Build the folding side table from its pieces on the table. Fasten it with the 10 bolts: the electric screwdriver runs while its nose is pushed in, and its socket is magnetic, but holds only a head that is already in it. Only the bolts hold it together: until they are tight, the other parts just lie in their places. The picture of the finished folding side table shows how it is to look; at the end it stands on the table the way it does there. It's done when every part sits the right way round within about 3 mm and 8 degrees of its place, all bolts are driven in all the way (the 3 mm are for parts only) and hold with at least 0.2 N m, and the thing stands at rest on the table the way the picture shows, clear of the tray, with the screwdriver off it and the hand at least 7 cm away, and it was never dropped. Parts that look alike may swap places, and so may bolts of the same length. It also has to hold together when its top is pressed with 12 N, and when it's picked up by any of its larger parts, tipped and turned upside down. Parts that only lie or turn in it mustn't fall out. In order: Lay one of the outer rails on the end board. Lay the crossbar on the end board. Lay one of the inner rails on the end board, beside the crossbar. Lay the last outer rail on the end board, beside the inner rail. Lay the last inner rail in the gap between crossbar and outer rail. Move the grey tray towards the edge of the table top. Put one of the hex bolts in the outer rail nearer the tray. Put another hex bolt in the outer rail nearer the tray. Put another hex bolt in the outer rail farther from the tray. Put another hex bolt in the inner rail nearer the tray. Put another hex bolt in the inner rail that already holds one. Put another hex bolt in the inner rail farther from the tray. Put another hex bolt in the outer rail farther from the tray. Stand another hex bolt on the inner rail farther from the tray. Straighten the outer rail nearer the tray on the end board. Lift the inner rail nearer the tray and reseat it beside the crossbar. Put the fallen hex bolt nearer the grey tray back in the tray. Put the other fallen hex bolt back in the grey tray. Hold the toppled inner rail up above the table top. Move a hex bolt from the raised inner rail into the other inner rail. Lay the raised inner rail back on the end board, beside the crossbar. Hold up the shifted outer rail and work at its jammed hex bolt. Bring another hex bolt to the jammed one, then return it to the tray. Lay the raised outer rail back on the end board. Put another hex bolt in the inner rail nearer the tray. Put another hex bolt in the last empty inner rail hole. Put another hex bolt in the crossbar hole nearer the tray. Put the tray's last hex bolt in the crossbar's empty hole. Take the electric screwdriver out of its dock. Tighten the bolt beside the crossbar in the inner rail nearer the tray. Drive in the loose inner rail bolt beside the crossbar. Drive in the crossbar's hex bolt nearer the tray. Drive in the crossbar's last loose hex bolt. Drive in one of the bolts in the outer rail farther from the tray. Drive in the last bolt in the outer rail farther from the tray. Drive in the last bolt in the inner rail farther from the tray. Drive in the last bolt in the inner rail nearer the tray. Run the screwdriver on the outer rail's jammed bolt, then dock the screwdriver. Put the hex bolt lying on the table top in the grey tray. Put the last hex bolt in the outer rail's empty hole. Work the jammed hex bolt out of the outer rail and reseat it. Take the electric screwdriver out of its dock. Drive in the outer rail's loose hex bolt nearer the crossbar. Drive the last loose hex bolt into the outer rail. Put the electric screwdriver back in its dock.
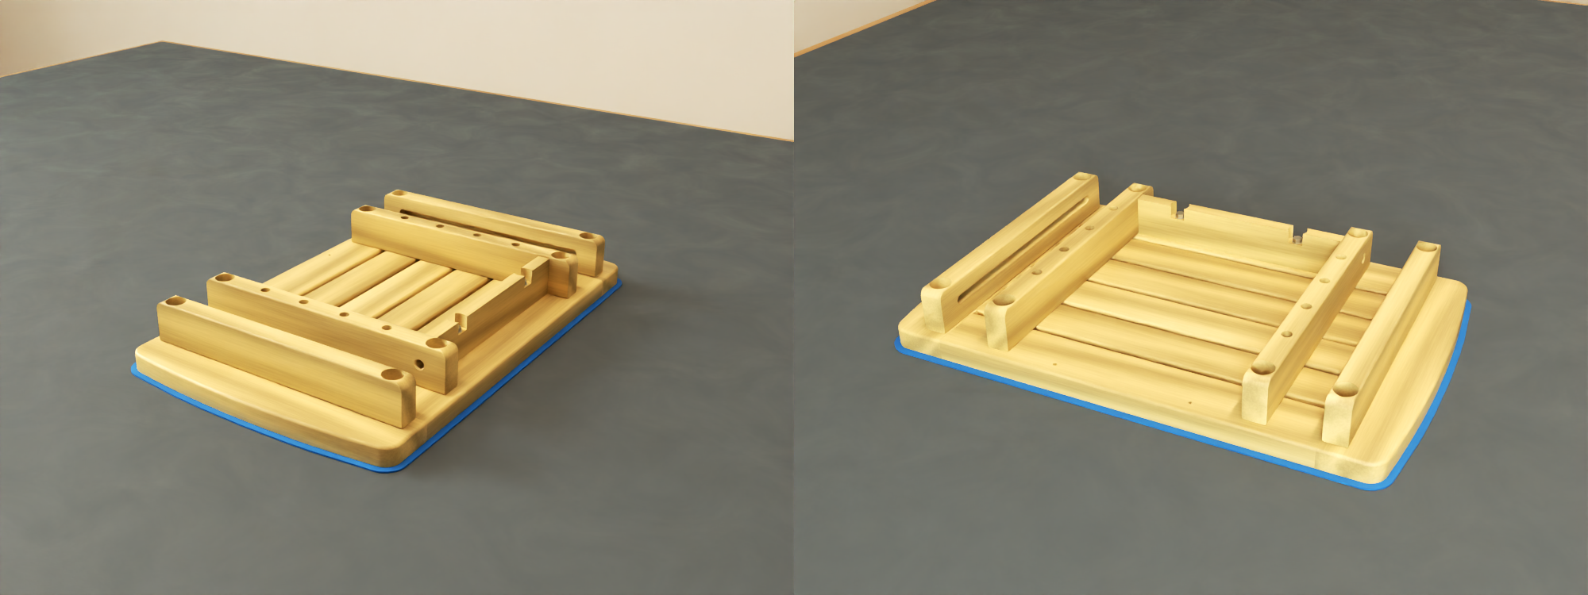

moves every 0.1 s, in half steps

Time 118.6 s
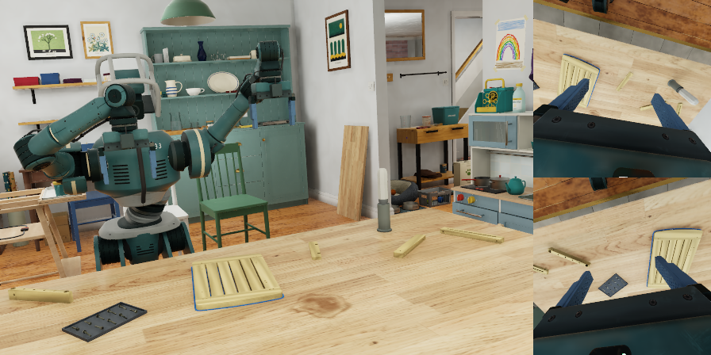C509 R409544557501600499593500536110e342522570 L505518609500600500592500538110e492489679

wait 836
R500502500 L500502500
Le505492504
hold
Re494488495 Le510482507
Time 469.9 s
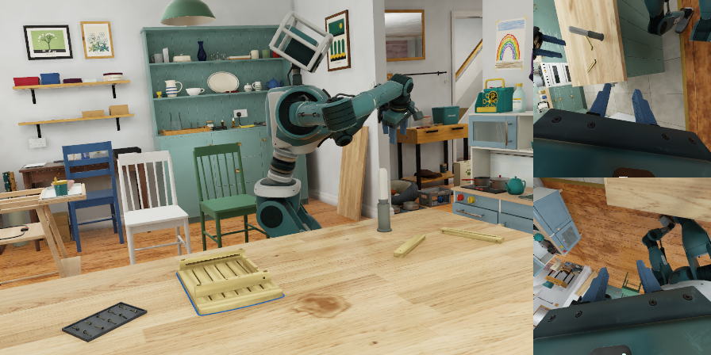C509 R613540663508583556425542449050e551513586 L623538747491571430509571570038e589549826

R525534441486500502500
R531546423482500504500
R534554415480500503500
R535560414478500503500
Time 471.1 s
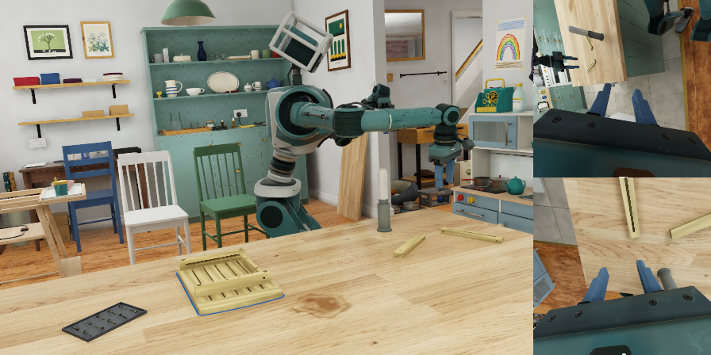C509 R634575610501599515423510437050e559519589 L623538747491571430509571570038e589549826

R532566424479500501500
R529568429482500501500
R524570438486500499500
R522564451491500498500
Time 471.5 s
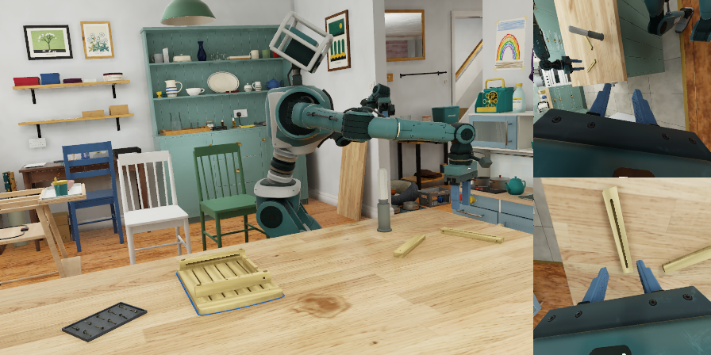C509 R640590595499600502423501436050e566523593 L623538747491571430509571570038e589549826

R515550471496500499500
R508534489
R504516498
hold
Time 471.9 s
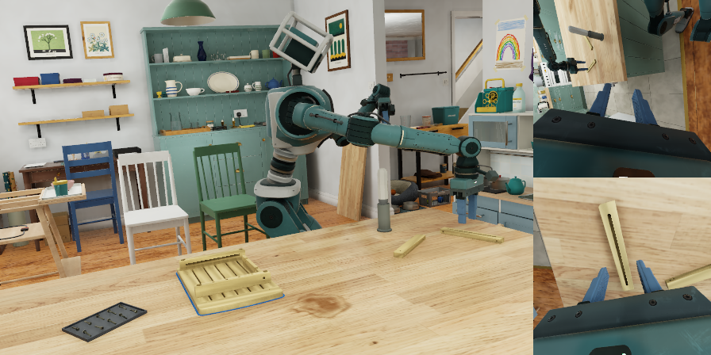C509 R642598591499600500423500436050e569526595 L623538747491571430509571570038e589549826

R500500500
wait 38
R500502500
R508520493
R516542482
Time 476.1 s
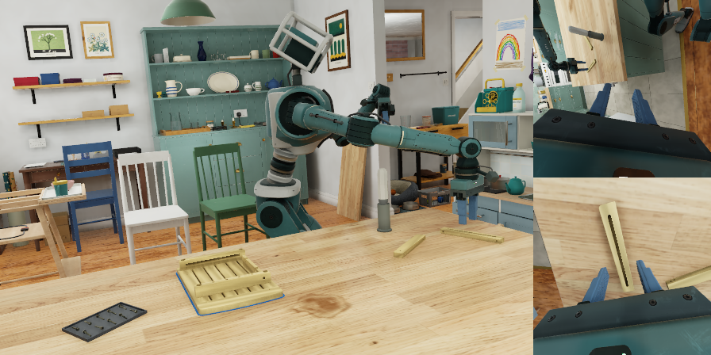C509 R643599591500600500423500436050e570527596 L623538747491571430509571570038e589549826

R516554482
R510552490
R505534496
R501514498
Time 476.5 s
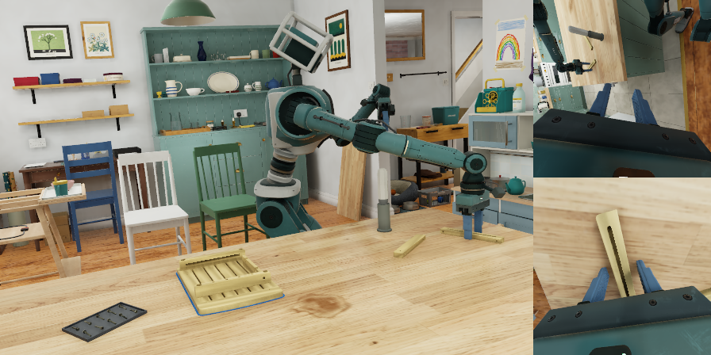C509 R645609588499600500423500436050e575532600 L623538747491571430509571570038e589549826

hold
R500500500500500500460
R500500500500500500460
R500500500500500500460
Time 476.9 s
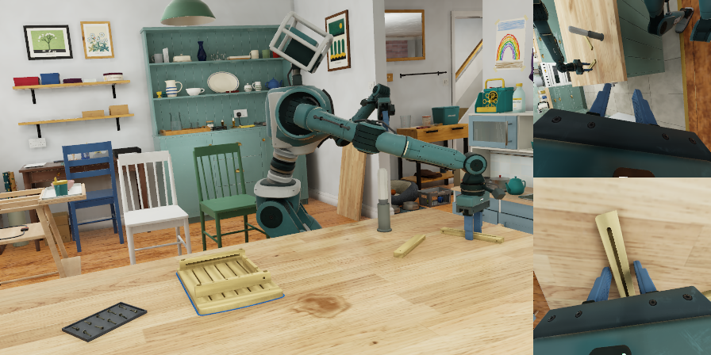C509 R645609588500600500423500436036e575532600 L623538747491571430509571570038e589549826

R500500500500500500464
hold
hold
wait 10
R500498500
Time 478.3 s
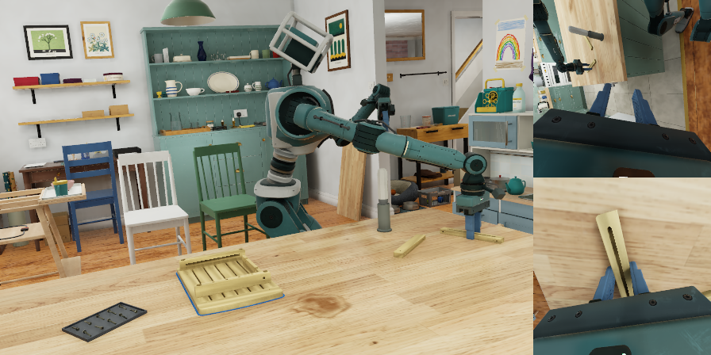C509 R645609588500600500423500436027e575532600 L623538747491571430509571570038e589549826

R500484500 L500498497
R500466500 L499496492
R498444516503498500500 L498492486
R493430535506494499500 L499488482
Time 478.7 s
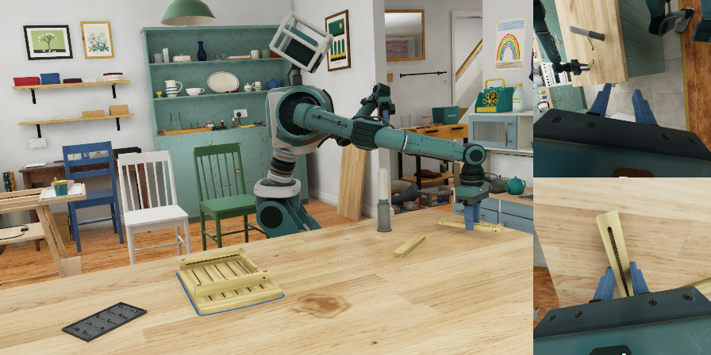C509 R645601591500600501424501435027e573529598 L623537745491571430509571570038e590549825

R492428557511490498500 L499486479
R489436574517486498500 L500488477
R487442586520482497500 L501488476
R489446590521482496500 L498486476
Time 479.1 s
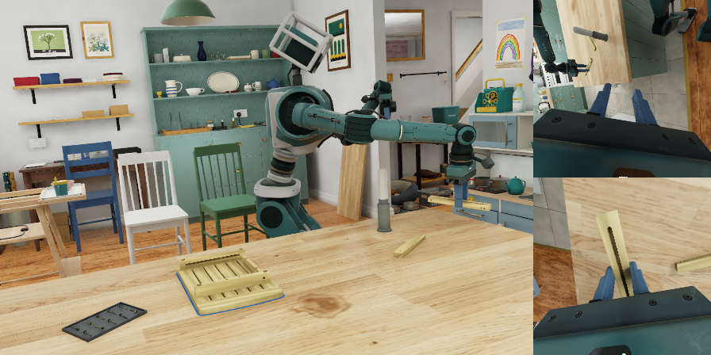C509 R642587607502599513432510428027e567524593 L623534740491571430509571570038e595548822

R489450594521482496500 L498488476
R486454598520482493500e489486492 L498490476
R486454598520482493500 L500490477
R489452597520482493500 L498488476
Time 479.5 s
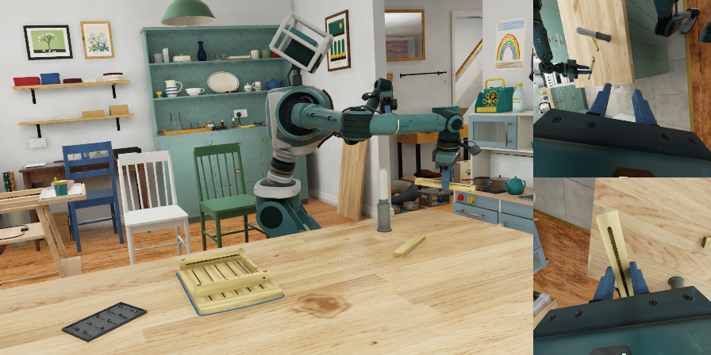C509 R639577627504596527443524422027e565521592 L622532735491571430509571570038e599547818

R491452598520482493500 L499488474
R488456599520482490500 L499490474
R486456598520482490500 L498492476
R486454598520482490500 L497492475
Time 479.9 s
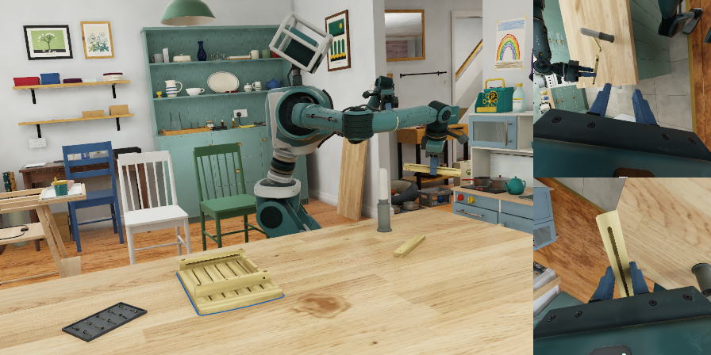C509 R637568645505592539454537420027e565521592 L622530730491571430509571570038e603546814

R488452599520484490500 L499492474
R489454597518484489500 L499494474
R489456597520484487500 L498496473
R487458596520484487500 L498494473
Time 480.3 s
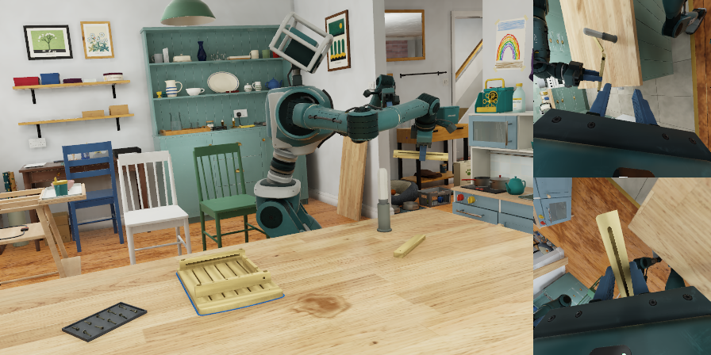C509 R634558667507585553468552421027e569521594 L622529724491571430509571570038e606545809

R487460593518484486500 L498496473
R487460593518486486500e525498517 L499500474
R487458593518488486500 L499502474
R487456593517488488500 L495504474
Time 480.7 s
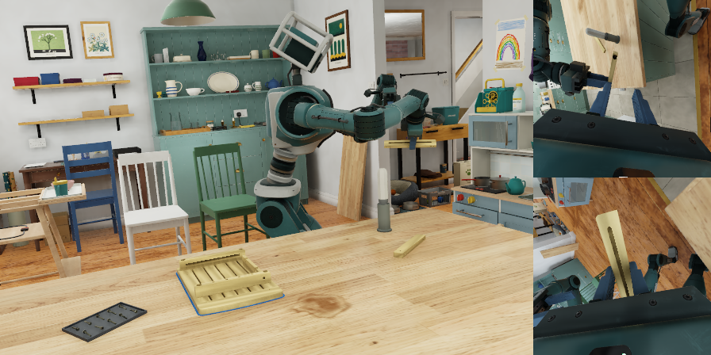C509 R630548689509575566483566427027e575522598 L622528718491571430509571570038e608544805

R489456587513490490500 L495508476
R490458576508494493500 L497510480
R493464555505498496500 L498508486
R496474532 L499506492
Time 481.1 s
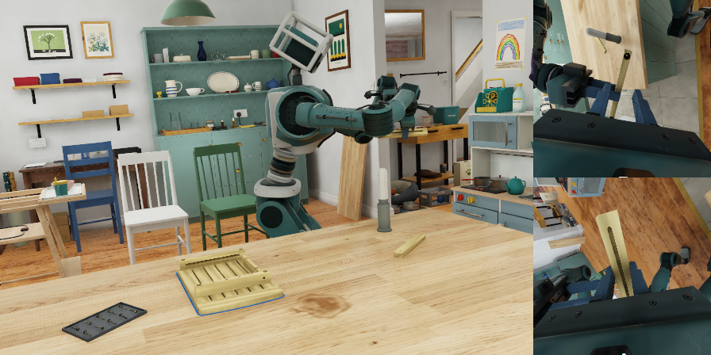C509 R629540704510571570489571430027e582520604 L621530714491571430509571570038e609545802

R498486513
R499496504
L500500500
hold
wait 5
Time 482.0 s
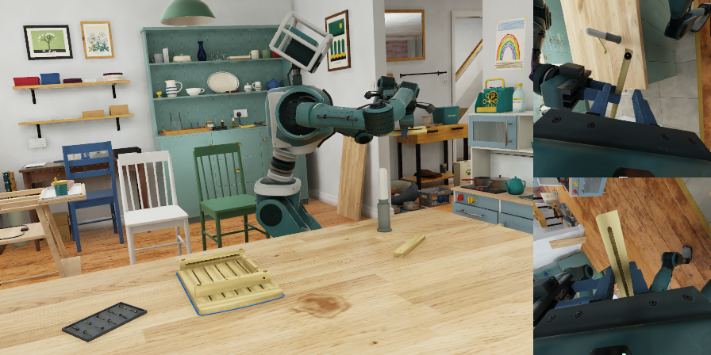C509 R628539705510571570489571430027e583520605 L621530714491571430509571570038e609545802

B498499495
B495496482
B490492466
B485488450
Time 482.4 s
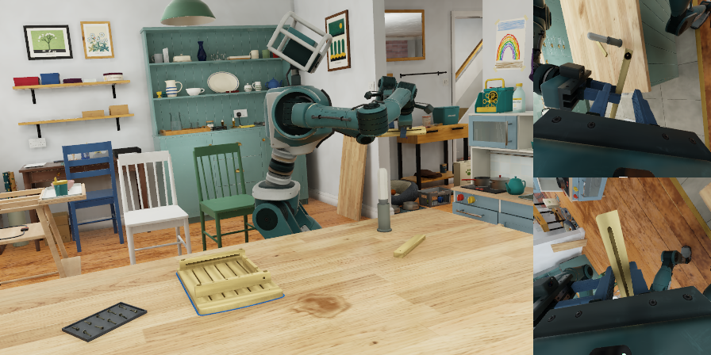C509 R625539698513571569485571431027e575520601 L619530708487571430513571569038e611545797

B481485439
B479484433
B479485433
B481486438
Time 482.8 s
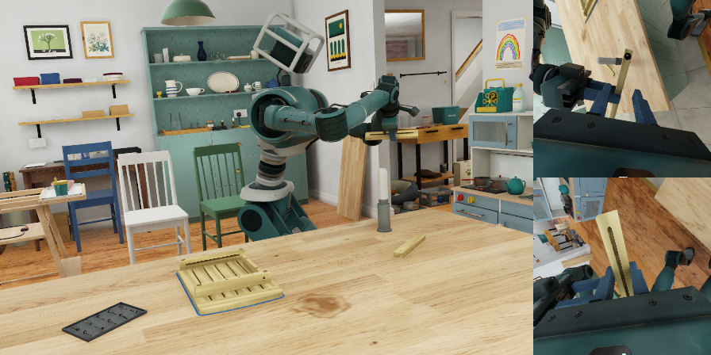C509 R610539674526571566472571435027e542520588 L605530685474571434526571566038e615545774

B484488447
B488491460
B493495477
B498497489
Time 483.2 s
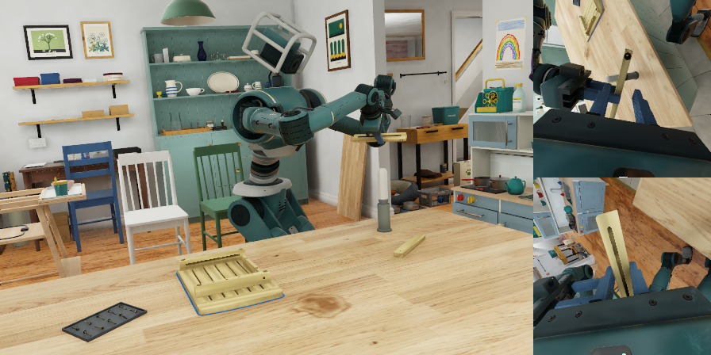C509 R597539661535571562464571439027e519520584 L594530672466571438534571562038e615545759

B498495487
L501500498 B495491472
B491485455
B488481441
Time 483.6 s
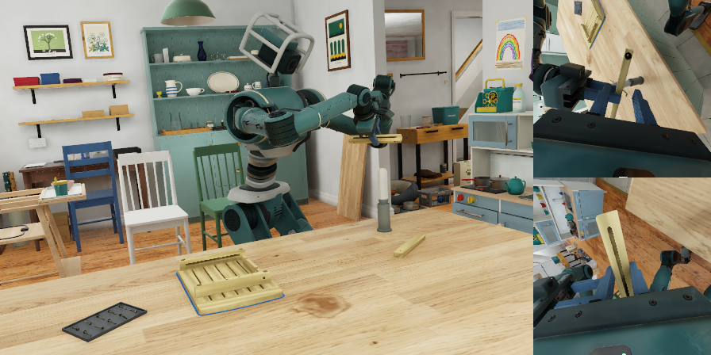C509 R592539654538571560461570441027e506520581 L589530665463571440537571560038e615545748

B487478434
B486478432
B487479436
B488482444
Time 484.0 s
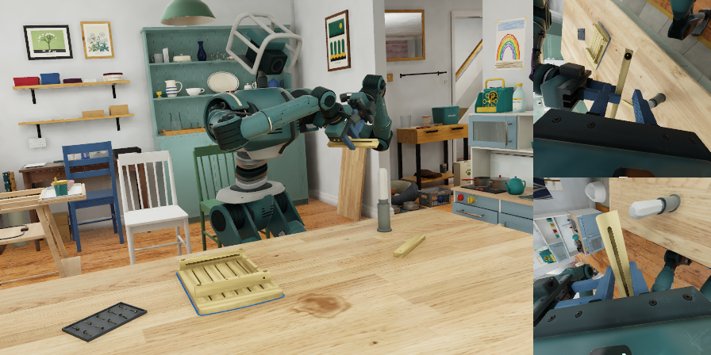C509 R566539631550571550449571451027e471520579 L566530643451571450550571550038e610545720

B491486457
B495492472
B498496487
B499496489
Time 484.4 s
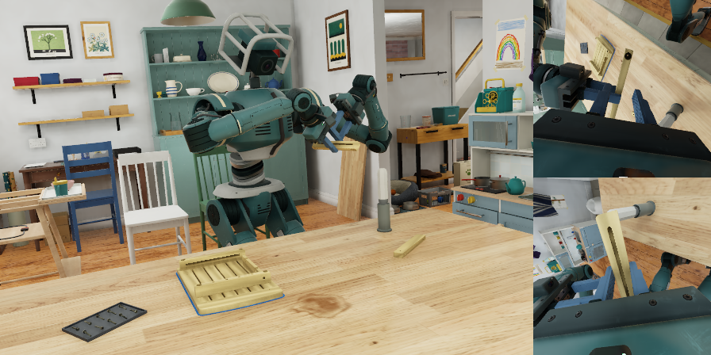C509 R554539624555571545445571456027e454520580 L555530635446571454554571546038e606545708

B499491476
B498484458
B496479444
B495475435
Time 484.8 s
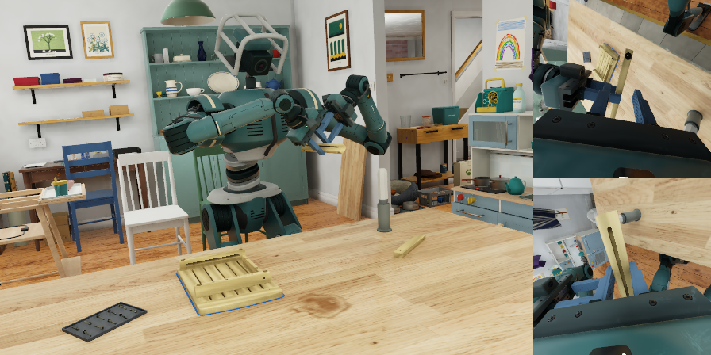C509 R540539614559571539440571462027e436519582 L542530625441571460559571539038e601545692

B495474432
B495475434
B496478441
B497482451
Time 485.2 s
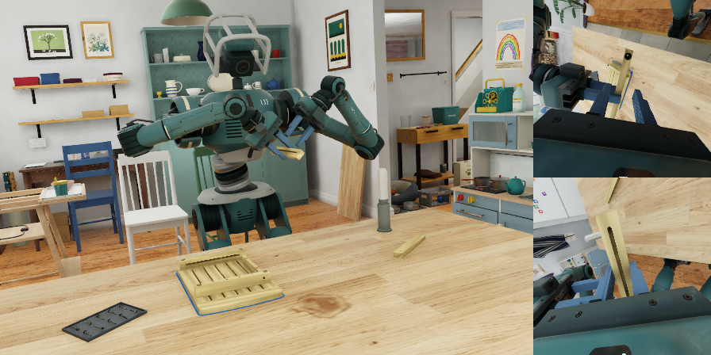C509 R515539601565571528435571474027e403520589 L518530612435571471565571529038e587545665

B498487466
B499493483
B500496490
B502494482
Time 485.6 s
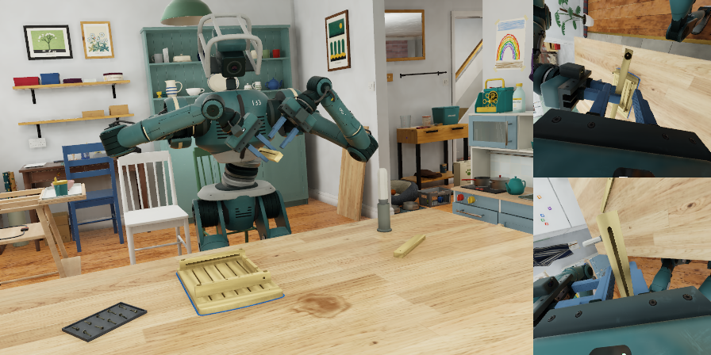C509 R501539597567571522432571480027e392520594 L506530607433571477567571522038e580545656

B503487465
B504480449
B504475438
B504474434
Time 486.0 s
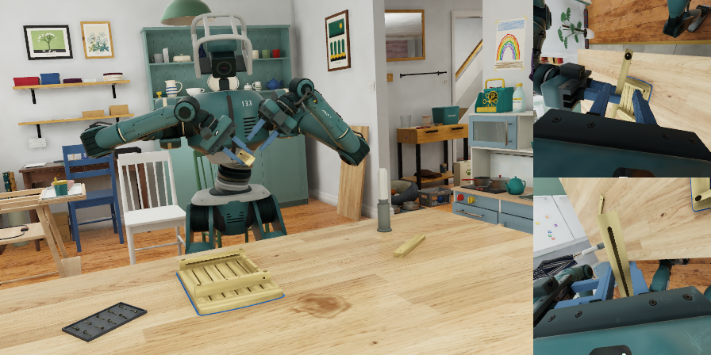C509 R480539589570571512430571489027e371520601 L486530599430571487569571513038e567545638

B504474434
B504476439
B504480449
B503486463
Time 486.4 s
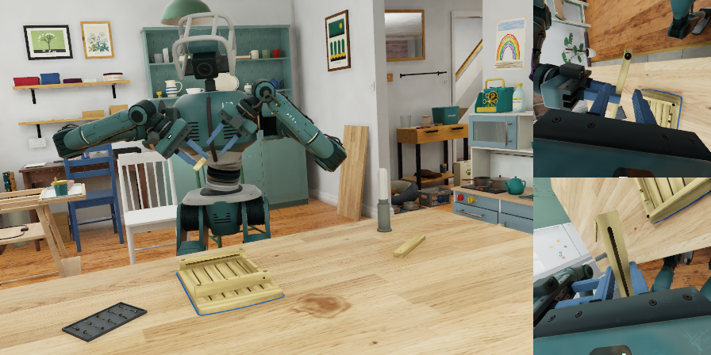C509 R453539585571571501429571501027e346520616 L461530593429571499571571501038e545545616

B502493479
B501497490
B503495485
B507490469
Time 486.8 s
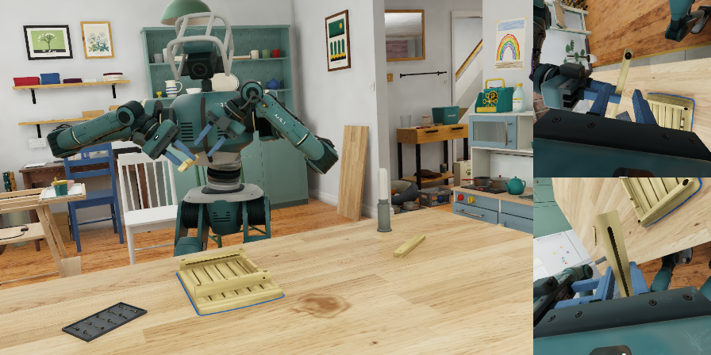C509 R443539584570571496429570506027e340520621 L452530592429571503570571496038e538545610

B510484451
B512480440
B513478434
B513479434
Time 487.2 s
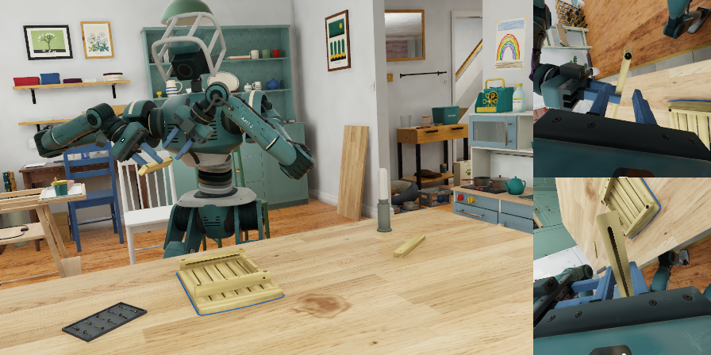C509 R417539582569571484431571517027e322520636 L427530589431571515569571485038e516545592

B513480438
B511483446
B508487459
B505492476
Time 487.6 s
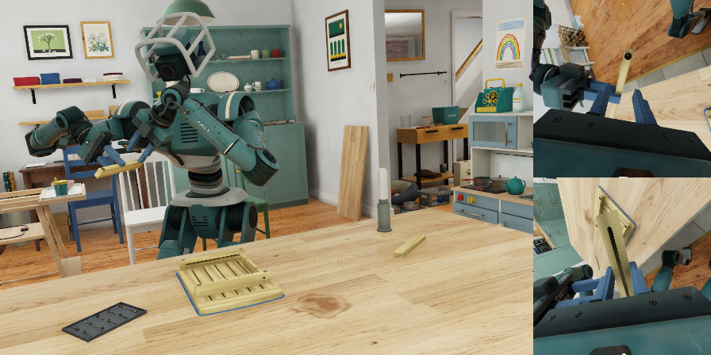C509 R392539585566571473435571528027e307520653 L402530589435571526566571474038e491545579

hold
hold
hold
hold
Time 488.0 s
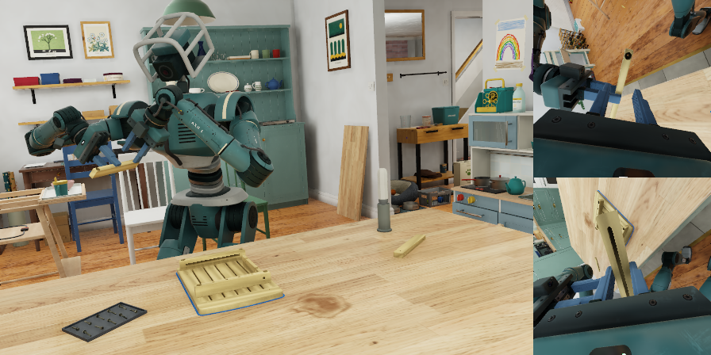C509 R390539585565571472436571529027e306520655 L401530590435571527565571473038e489545578

hold
hold
hold
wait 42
L497502500
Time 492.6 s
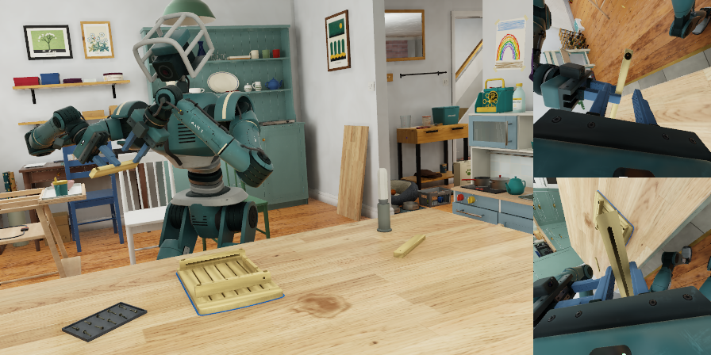C509 R390539585565571472436571529027e306520655 L401530590435571527565571473038e489545578

L481518505
L463534512
L459538517500502500500
L468534516
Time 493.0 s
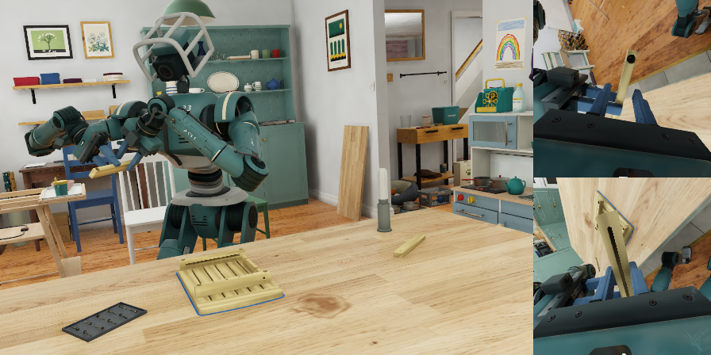C509 R390539585565571472436571529027e306520655 L394537592435571528565571472038e485548579

L483522509
hold
L499500502
L500500500500500500462
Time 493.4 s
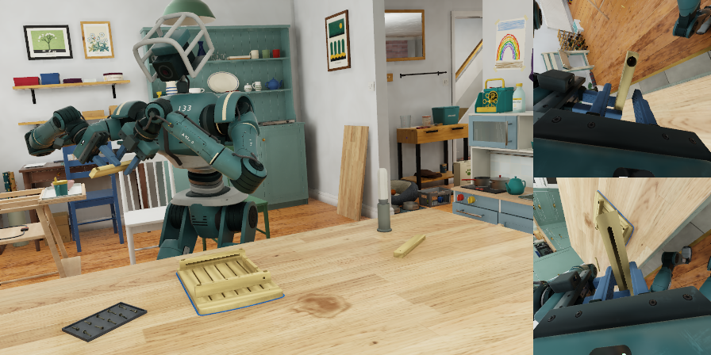C509 R390539585565571472436571529027e306520655 L392539593435571528565571472038e484549579

hold
hold
hold
hold
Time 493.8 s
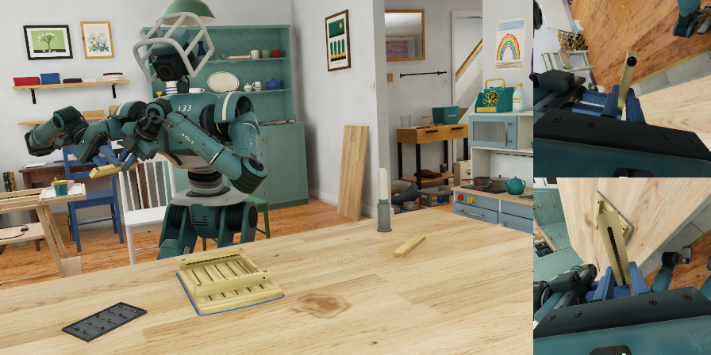C509 R390539585565571472436571529027e306520655 L392539593435571528565571472013e484550579

hold
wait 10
R500500500500500500521
hold
hold
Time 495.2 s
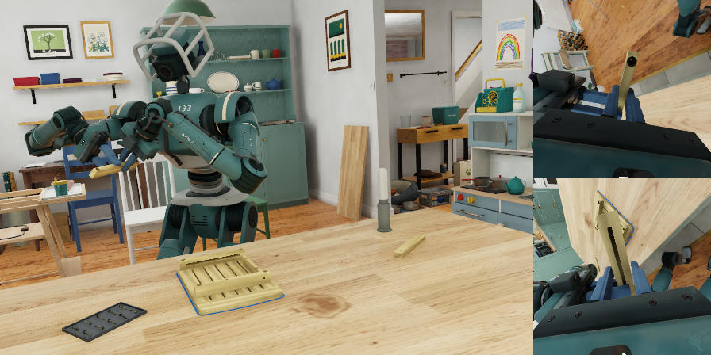C509 R390539585565571472436571529036e306520655 L392539593435571528565571472013e484550579

hold
hold
hold
R497498500
R488488506
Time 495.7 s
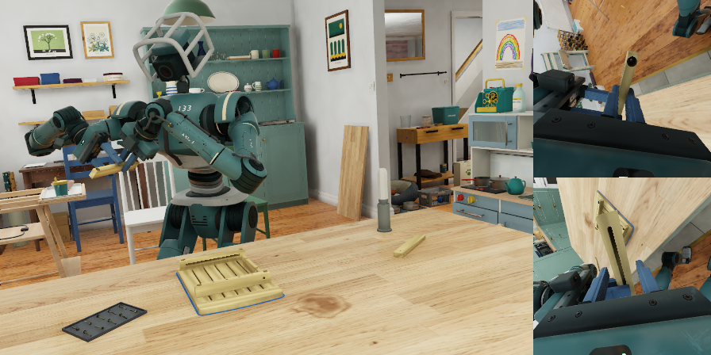C509 R390539585565571472436571529048e306520655 L392539593435571528565571472013e484549579

R476474512
R459462521
R443460532 L502500497
R432478546 L512504487497502498500
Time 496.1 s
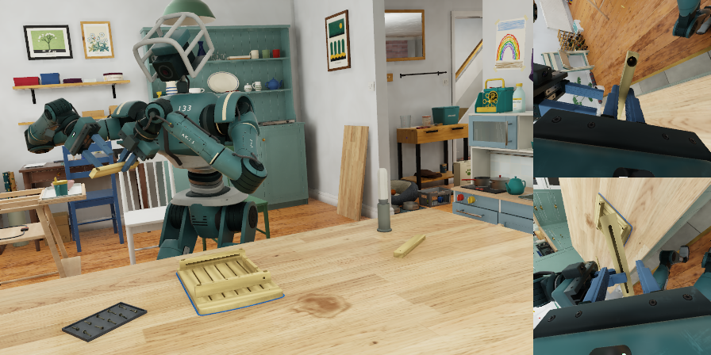C509 R381532589565571472436571529048e302517662 L392539593435571528565571472013e485549579

R429502557 L528512473494504495500
R427518563 L545522457488508493500
R429524564 L560530445484512491500
R437528560 L567532435483514489500
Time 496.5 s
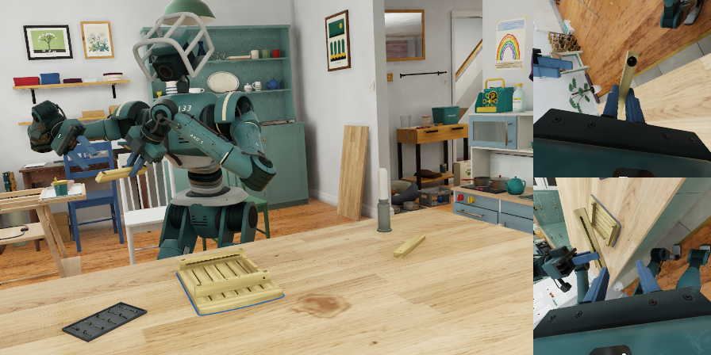C509 R366534602565571472436571529048e297518681 L401543585440576526566565463013e492548580

R444528553 L569534432482514487500
R458522539 L571536433482516487500
R476514525 L571536436482516487500
R490506510 L572538434482516487500
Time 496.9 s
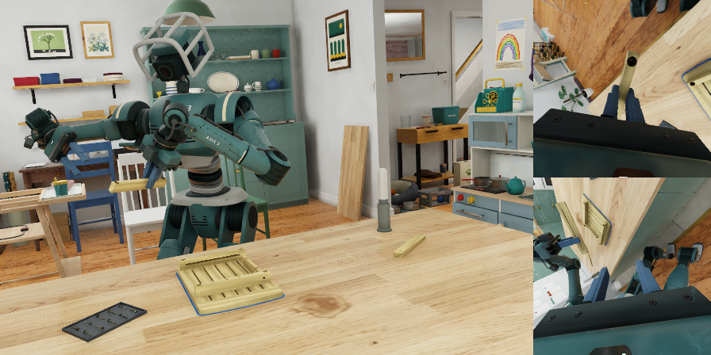C509 R357539611565571472436571529048e296518695 L417551570450584522567553448013e503545581

L571538433482516487500
R500500500 L569538432482516487500
L569536432484516485500
R500500500 L571536433485516486500
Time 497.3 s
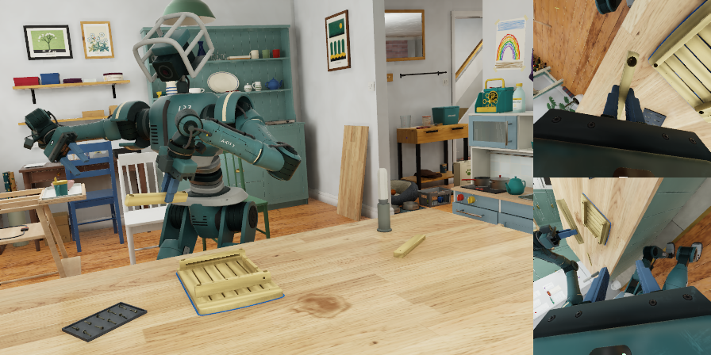C509 R356539611565571472436571529048e296518696 L432559556462591517564539434013e510543583

L569536432485516486500
L570538430486518485500
L573536430486518485500
L570536435486518485500
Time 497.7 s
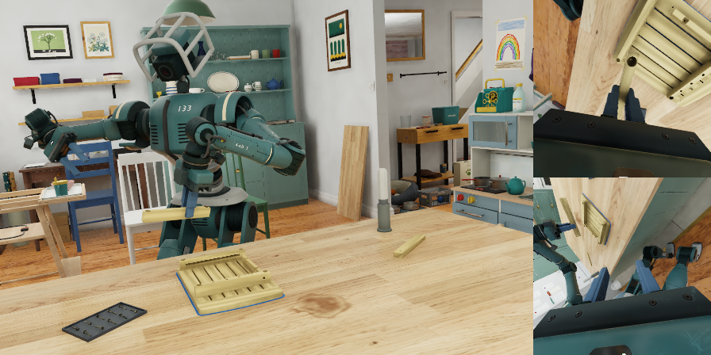C509 R356539611565571472436571529048e296518695 L448567541473596512558526423013e513540583

L568538436486518485500
L568540436486518485500
L568542434488518486500
L568544434489518484500
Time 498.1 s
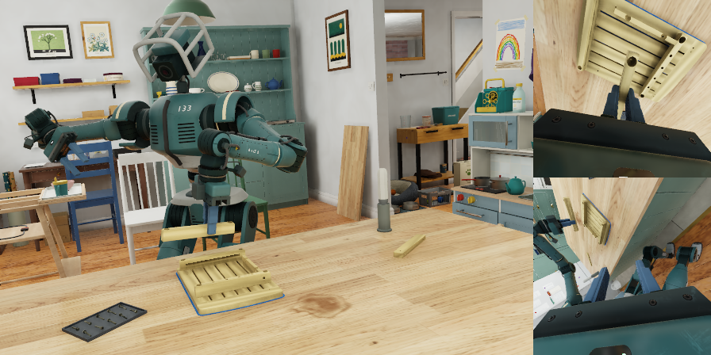C509 R356539611565571472436571529048e296518695 L463575527485599507549513414013e514538583

L565546434489518484500
L564548433489518484500
L561552436491516486500
L554554446493510490500
